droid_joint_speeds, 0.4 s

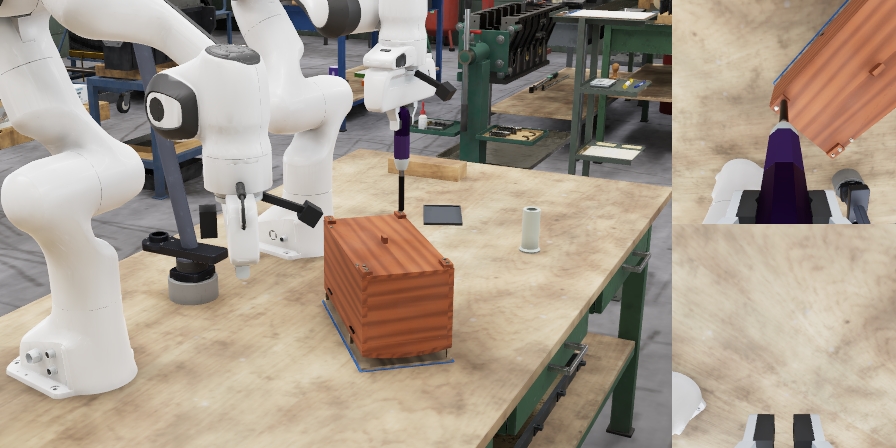R joints -3 -26 -11 149 -6 56 -47, 440 -460 300, 0 0 -100, 61 -79 0, 11. L joints 10 -36 18 146 11 68 -166, 376 175 364, 0 1 -100, -11 -99 -1, 28. Camera 1131 -1455 757, -46 83 -32, 88 48 -1

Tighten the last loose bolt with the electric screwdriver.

[0.00, 0.00, 0.00, 0.00, 0.00, 0.00, 0.00, 0.86, 0.00, 0.00, -0.01, 0.01, 0.00, -0.01, -0.01, 0.99]
